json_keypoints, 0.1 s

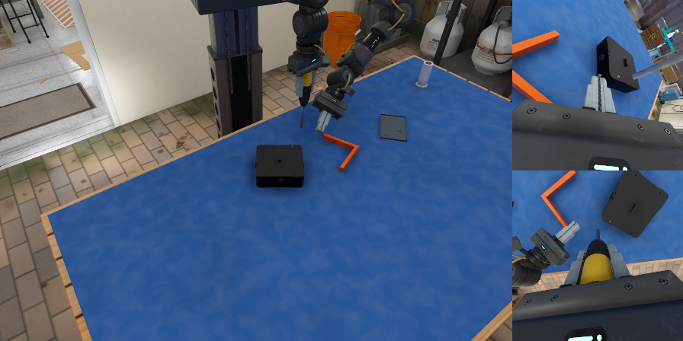R 437 63 249, 1 0 -100, 34 -94 0, 36. L 434 135 79, 64 -64 -43, -43 -76 49, 2. Base. Camera 1326 -392 873, -68 22 -70, 33 94 -2
{"right": {"points": [435.8, 62.8, 369.4, 427.1, 89.3, 249.4, 446.3, 36.4, 249.5]}, "left": {"points": [358.1, 211.9, 130.8, 429.6, 126.6, 84.7, 439.1, 143.1, 74.0]}, "base": [0.0, 0.0, 0.000]}

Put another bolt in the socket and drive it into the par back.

{"right": {"points": [435.3, 62.7, 370.2, 432.8, 72.3, 250.1, 439.7, 53.3, 250.2]}, "left": {"points": [354.4, 186.4, 121.8, 428.4, 99.0, 84.3, 440.5, 113.9, 78.8]}}
